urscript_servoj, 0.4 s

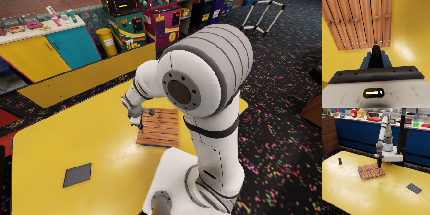R joints -69 23 120 0 37 -39, 216 412 194, 0 0 -100, -95 -31 0, 29. Torso joints 525. Base. Head 22 55. Camera -10 177 785, 53 22 -82, 38 -92 0
servoj([-1.2052, 0.3934, 2.1018, 0.0017, 0.6472, -0.6825])
rq_move(187)
set_torso([0.525])
set_base([0.000, 0.000, 0.0000])
set_head([0.3908, 0.9588])

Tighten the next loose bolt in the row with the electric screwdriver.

servoj([-1.2042, 0.3815, 2.1039, -0.0008, 0.6554, -0.6817])
rq_move(255)
set_base([0.000, 0.000, -0.0007])
set_head([0.3898, 0.9583])
